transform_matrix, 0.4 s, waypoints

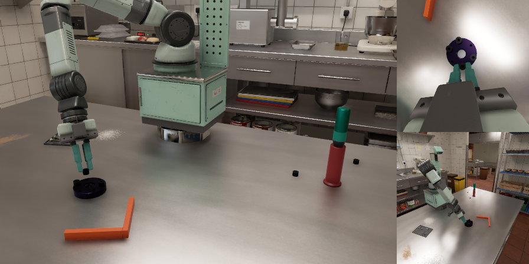R 449 -66 51, 27 37 -89, 80 -60 0, 15. Camera 1084 568 480, -84 -40 -36, -42 91 0
matrix: 0.537 0.798 0.272 0.449 0.708 -0.602 0.368 -0.066 0.458 -0.005 -0.889 0.051; gripper: 0.015

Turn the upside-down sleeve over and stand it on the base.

matrix: 0.516 0.806 0.289 0.450 0.697 -0.591 0.405 -0.066 0.498 -0.007 -0.867 0.050; gripper: 0.000
